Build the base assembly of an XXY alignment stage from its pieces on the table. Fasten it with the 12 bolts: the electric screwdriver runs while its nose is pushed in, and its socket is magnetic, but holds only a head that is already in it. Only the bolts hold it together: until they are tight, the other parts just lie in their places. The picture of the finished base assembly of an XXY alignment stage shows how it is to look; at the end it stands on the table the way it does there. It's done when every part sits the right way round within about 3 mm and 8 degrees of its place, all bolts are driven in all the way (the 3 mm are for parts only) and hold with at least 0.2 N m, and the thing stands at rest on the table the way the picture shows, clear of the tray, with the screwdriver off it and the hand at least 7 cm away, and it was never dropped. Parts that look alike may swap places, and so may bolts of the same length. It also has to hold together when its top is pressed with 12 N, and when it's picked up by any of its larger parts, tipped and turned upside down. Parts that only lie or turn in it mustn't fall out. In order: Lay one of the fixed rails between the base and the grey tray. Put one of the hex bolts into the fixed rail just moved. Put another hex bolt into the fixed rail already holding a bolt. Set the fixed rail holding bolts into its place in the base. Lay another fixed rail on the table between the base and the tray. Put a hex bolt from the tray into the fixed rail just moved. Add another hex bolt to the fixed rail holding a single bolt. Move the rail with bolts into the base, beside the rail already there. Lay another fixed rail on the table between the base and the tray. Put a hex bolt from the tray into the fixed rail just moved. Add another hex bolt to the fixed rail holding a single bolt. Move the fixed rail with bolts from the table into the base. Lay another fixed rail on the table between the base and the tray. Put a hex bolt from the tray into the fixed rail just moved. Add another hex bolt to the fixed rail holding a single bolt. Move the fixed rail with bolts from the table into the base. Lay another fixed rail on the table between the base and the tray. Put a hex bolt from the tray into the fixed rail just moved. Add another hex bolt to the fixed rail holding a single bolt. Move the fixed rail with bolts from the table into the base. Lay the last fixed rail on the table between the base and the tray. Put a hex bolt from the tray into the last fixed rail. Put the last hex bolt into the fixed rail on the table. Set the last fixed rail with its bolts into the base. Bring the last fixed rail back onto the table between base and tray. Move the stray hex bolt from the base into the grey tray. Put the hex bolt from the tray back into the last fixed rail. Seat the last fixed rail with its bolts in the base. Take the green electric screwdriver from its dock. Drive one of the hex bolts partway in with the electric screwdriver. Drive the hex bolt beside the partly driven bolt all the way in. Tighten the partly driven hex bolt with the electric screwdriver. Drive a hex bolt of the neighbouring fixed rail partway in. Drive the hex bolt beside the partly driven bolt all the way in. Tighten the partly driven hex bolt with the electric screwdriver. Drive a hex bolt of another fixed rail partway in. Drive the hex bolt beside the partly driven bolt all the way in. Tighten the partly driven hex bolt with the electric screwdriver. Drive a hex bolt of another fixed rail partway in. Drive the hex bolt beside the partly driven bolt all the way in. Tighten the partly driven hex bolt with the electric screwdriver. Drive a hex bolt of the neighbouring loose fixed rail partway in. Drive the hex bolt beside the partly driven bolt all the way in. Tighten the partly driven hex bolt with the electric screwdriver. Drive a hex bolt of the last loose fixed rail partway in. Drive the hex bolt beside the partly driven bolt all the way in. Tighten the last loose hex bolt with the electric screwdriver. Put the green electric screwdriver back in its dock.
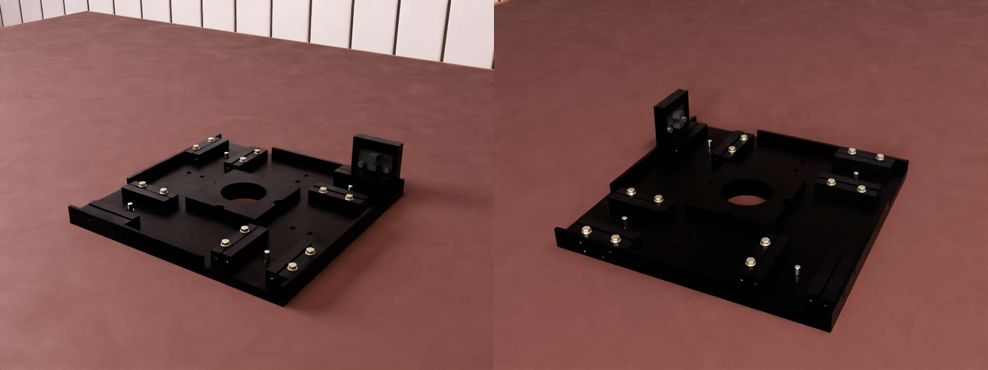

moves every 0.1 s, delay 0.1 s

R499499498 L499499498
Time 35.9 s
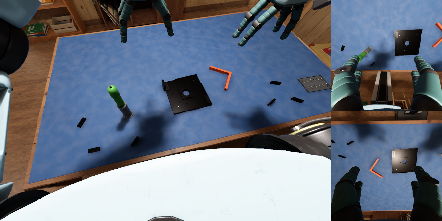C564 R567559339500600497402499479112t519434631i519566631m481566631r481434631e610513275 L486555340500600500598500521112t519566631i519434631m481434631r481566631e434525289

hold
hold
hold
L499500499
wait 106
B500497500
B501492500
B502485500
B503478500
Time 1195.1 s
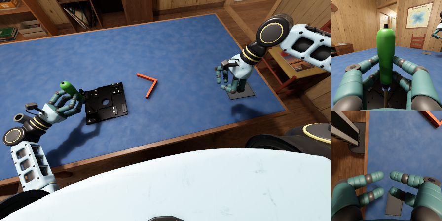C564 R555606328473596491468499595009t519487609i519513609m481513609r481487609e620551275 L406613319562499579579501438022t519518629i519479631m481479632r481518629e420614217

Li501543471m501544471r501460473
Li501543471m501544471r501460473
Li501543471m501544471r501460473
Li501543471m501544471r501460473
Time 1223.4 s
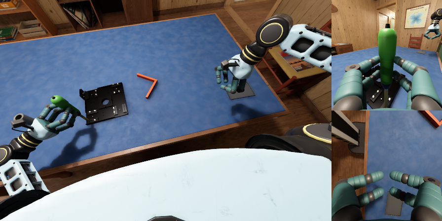C564 R555606328473596491468499595009t519487609i519513609m481513609r481487609e620551275 L405612304562499578578500438022t519519630i519481630m481481631r481519630e426614208

Li501538477m501541473r501458470
Li501538477m501541473r501458470
Li501538477m501541473r501458470
Li501538477m501541473r501458470
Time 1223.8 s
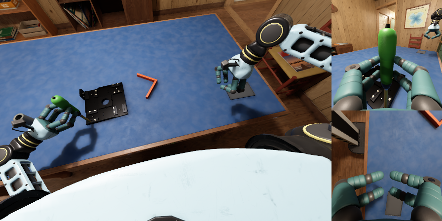C564 R555606328473596491468499595009t519487609i519513609m481513609r481487609e620551275 L405612304562499578578500438022t519519630i519481630m481481631r481519630e426614208

Li501538477m501541473r501458470
L499501499i501538477m501541473r501458470
L500499499i501538477m501541473r501458470
L500496499i501538477m501541473r501458470
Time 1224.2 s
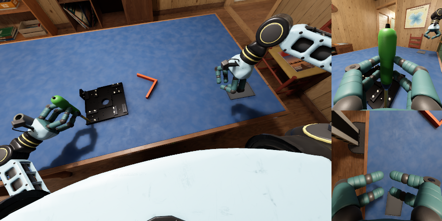C564 R555606328473596491468499595009t519487609i519513609m481513609r481487609e620551275 L405612304562499578578500438022t519519630i519481630m481481631r481519630e426614208

L500494499i501538477m501541473r501458470
L500491499i501538477m501541473r501458470
L502488500i501538477m501541473r501458470
L506487500i501539477m501541473r501458470
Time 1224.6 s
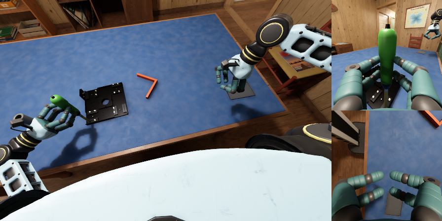C564 R555606328473596491468500595009t519487609i519513609m481513609r481487609e620551274 L405610304562500578578500438022t519519630i519481630m481481631r481519630e426614207

L510490501i501539477m501541473r501458470
L514494503i501539477m501541473r501458470
L514496504i501539477m501541473r501458470
L512498503i501539477m501541474r501458471
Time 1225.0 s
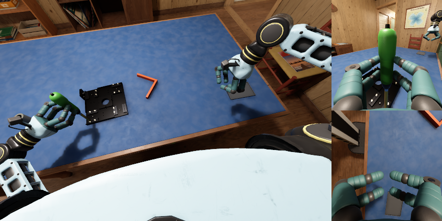C564 R555606328473596491468500595009t519487609i519513609m481513609r481487609e621551274 L408607304562500578578500438022t519519630i519481630m481481631r481519630e427614207

L508498501i501539477m501541474r501458471
L505499500i501539477m501541473r501458470
Li501539477m501541473r501458470
Li501539477m501541473r501458470
